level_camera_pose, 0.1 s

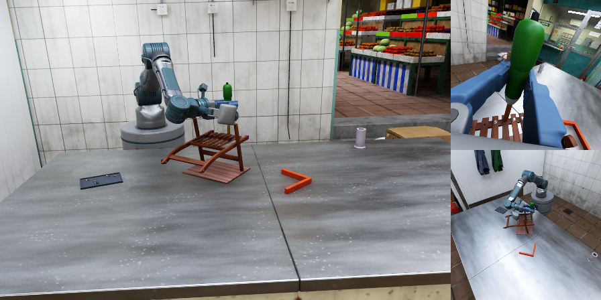R 24 283 1376, 79 8 61, 61 0 -79, 25. Base. Camera 534, -1 32 95, 100 3 0
R506571594579508561561500421025 B500500500

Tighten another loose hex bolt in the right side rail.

R506571594579508561561500421000
